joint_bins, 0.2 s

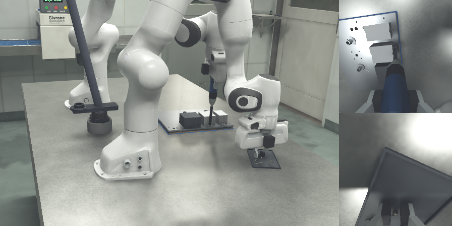R joints 2 24 -7 147 18 9 67, 486 -432 16, 0 0 -100, 100 0 0, 12. L joints 67 23 -15 107 3 52 40, 440 -139 203, 3 6 -100, -19 -98 -6, 30. Camera -304 -1487 591, 36 88 -32, 93 -37 3

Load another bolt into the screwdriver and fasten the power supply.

128 128 128 128 128 128 128 37 128 128 128 128 128 128 128 0
